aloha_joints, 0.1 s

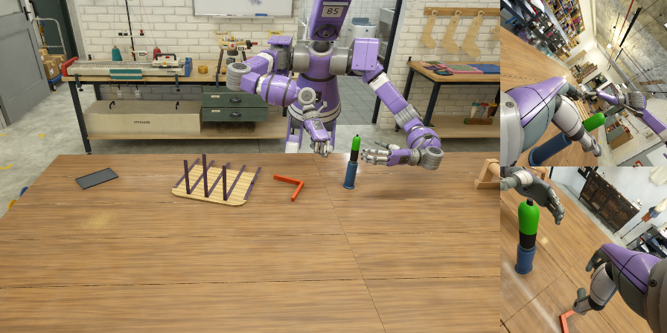R joints 115 28 -99 111 52 -61 62, 501 32 919, 0 0 -100, 85 53 0, 24, tips 16 19 106, 16 74 107, 7 43 75, -10 40 66. L joints 51 45 -19 67 141 -85 -6, 468 224 957, -47 -88 2, -88 47 -4, 96, tips 15 12 123, 21 -106 124, 4 -106 125, -12 -107 122. Torso joints 414. Base. Camera 1706 -23 1547, -85 -15 -50, -18 98 2
[0.894, 0.782, -0.326, 1.176, 2.463, -1.483, -0.112, 1.00, 0.015, 0.012, 0.123, 0.021, -0.106, 0.124, 0.004, -0.106, 0.125, -0.012, -0.107, 0.122, 2.003, 0.495, -1.719, 1.935, 0.900, -1.060, 1.082, 0.25, 0.016, 0.019, 0.106, 0.016, 0.074, 0.107, 0.007, 0.043, 0.075, -0.010, 0.040, 0.066, 0.414, 0.000, 0.000, 0.000]

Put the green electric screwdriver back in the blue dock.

[0.902, 0.780, -0.326, 1.163, 2.460, -1.490, -0.115, 1.00, 0.015, 0.012, 0.123, 0.021, -0.105, 0.124, 0.004, -0.106, 0.125, -0.013, -0.106, 0.121, 2.003, 0.496, -1.719, 1.935, 0.901, -1.060, 1.082, 0.25, 0.016, 0.019, 0.106, 0.016, 0.074, 0.107, 0.007, 0.043, 0.075, -0.010, 0.040, 0.066, 0.414, 0.000, 0.000, 0.000]
